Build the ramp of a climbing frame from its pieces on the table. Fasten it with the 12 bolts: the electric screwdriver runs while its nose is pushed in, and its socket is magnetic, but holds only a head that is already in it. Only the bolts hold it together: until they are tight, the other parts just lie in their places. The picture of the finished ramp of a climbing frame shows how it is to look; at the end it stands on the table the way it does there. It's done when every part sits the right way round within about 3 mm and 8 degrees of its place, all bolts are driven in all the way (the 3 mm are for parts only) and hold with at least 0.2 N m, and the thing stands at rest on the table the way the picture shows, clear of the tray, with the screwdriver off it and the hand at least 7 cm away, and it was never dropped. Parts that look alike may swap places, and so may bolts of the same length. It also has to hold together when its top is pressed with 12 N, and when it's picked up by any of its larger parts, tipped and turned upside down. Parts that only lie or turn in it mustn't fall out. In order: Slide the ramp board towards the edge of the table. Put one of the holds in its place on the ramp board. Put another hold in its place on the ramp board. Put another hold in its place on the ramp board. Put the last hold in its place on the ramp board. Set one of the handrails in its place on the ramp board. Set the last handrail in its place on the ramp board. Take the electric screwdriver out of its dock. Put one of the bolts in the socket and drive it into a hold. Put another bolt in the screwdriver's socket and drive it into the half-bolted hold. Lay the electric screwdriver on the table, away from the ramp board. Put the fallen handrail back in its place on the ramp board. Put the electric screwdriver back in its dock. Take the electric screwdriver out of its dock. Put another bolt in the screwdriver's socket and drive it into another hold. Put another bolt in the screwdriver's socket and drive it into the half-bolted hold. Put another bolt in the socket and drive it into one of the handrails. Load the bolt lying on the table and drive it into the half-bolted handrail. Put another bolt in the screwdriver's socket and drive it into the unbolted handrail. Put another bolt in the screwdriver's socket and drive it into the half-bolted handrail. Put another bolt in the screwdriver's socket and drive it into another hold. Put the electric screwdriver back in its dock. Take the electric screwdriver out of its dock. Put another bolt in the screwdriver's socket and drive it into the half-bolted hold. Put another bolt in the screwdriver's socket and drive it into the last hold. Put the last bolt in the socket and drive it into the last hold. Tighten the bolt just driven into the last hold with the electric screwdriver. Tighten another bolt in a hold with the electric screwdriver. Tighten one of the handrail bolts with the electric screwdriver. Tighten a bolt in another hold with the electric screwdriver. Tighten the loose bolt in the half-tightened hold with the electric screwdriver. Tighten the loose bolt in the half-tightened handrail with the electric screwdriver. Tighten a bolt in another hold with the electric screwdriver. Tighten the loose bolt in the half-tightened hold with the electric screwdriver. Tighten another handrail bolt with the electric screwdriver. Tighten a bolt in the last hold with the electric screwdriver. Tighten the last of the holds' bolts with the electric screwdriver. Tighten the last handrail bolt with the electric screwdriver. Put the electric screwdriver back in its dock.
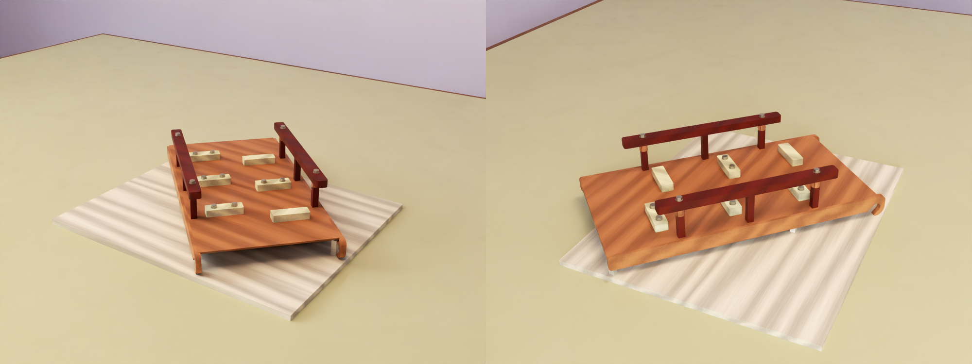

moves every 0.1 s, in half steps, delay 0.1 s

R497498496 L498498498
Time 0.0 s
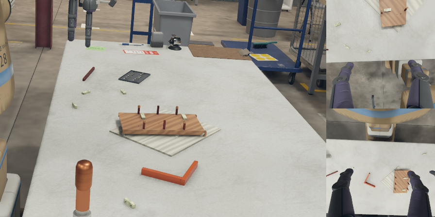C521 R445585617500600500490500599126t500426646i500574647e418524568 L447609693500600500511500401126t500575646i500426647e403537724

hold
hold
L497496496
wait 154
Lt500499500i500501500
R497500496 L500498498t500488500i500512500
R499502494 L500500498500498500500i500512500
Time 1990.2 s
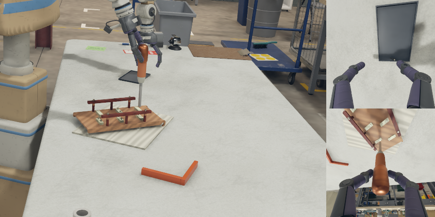C521 R493620688543590496514498599029t500477645i500522645e424544656 L498668831512599497406512532076t500546646i500454647e452571861

hold
L498496498
hold
hold
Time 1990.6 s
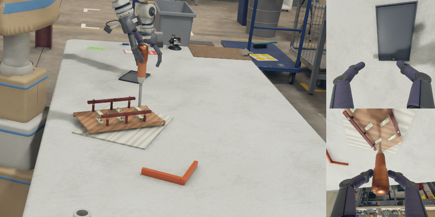C521 R493620688543590496514498599029t500477645i500522645e424544656 L498668831512599497406512532076t500546646i500454647e452571861

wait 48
Rt500523490
hold
hold
hold
hold
hold
hold
hold
hold
hold
hold
hold
hold
hold
hold
hold
hold
hold
hold
hold
hold
hold
Lt500499500i500501500
L496498499t500492494i500512487
L494500501t500489487i500512486
L492502501500500502500t500488485i500511486
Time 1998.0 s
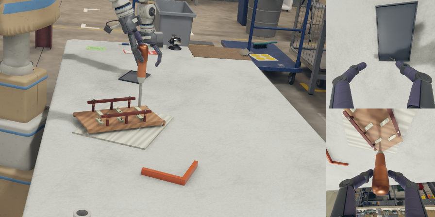C521 R493620688543590496514498599029t500477645i500522645e424544656 L498668831512599497406512532062t500541643i500463641e452571861

L490506502t500491490i500510494
L488510502501500504500t500494495i500511497
L487512505503500504500i500506499
L487512505503500506500t500497499i500506499
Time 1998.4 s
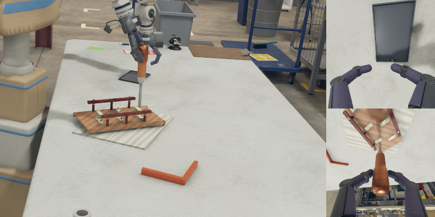C521 R493620688543590496514498599029t500477645i500522645e424544656 L497670831509600497406510532038t500529630i500475631e452572861

L486512503t500494500
L486512503501500504500t500496500i500501500
L486512503501500504500t500495499i500503498
L486512503501500506500t500493498i500508496
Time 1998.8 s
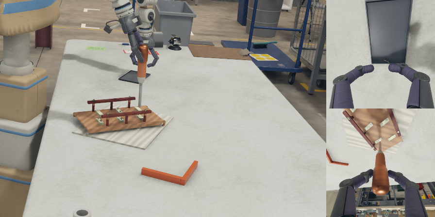C521 R493620688543590496514498599029t500477645i500522645e424544656 L495673832507600498406507532030t500525630i500478630e453573860

L486512503503500506500t500491497i500513494
L486512503t500492497i500511495
L489512504503500504500t500503502i500494504e508502488
L488516502
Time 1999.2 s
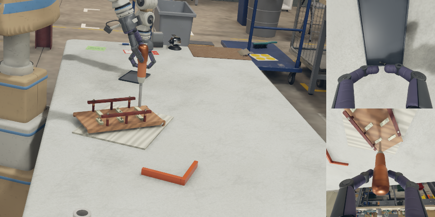C521 R493620688543590496514498599029t500477645i500522645e424544656 L492676833503600500405503533010t500516627i500489625e453575859

L494520499500500502500
L494520499
L498514498t500498500i500501500
L497508496
